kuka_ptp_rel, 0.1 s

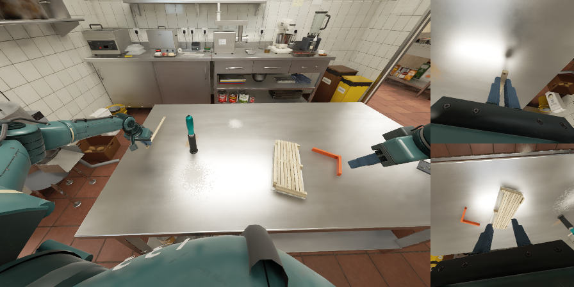R joints 96 77 -85 120 88 -75 19, 446 -296 281, 38 18 -91, -43 90 0, 40. L joints 77 59 -103 62 88 -43 -162, 578 511 58, 40 8 -92, -20 98 0, 10. Torso joints 396. Base. Head 14 42. Camera 110 20 571, 72 18 -67, 24 -97 0

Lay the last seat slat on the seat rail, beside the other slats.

L: PTP_REL {A1 1.60, A2 1.43, A3 1.03, A4 2.70, A5 0.29, A6 -2.41, A7 1.64}
L: GRIP(0.0)
